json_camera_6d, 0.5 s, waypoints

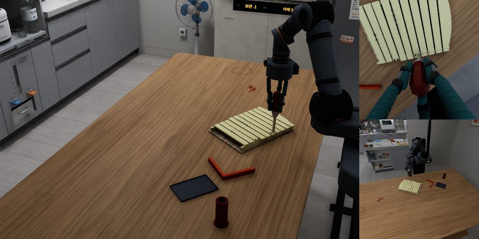R 387 -51 1693, 3 86 50, 43 -46 77, 32. Base. Camera 945, -2 -87 -49
{"arm": {"position": [0.387, -0.051, 1.693], "rotation": [-0.900, -0.197, 0.388, 0.434, -0.463, 0.773], "gripper": 0.032}, "base": [0.000, 0.000, 0.000]}

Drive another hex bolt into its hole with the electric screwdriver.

{"arm": {"position": [0.388, -0.045, 1.696], "rotation": [-0.900, -0.195, 0.390, 0.435, -0.464, 0.772], "gripper": 0.020}, "base": [0.000, 0.000, 0.000]}
